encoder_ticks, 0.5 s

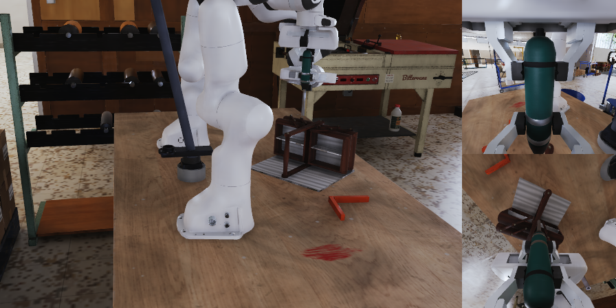R joints 26 -12 19 119 4 73 -16, 401 0 419, 1 -1 -100, -87 50 -1, 31. L joints 14 8 5 134 88 104 39, 404 4 356, -49 -85 18, -86 50 0, 31. Camera -231 -1581 674, 22 91 -34, 98 -22 3
2345,1906,2264,3399,2091,2881,1861,31,2211,2138,2105,3570,3044,3232,2493,31

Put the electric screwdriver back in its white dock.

2345,1907,2262,3399,2094,2882,1859,52,2211,2137,2105,3571,3045,3231,2494,1
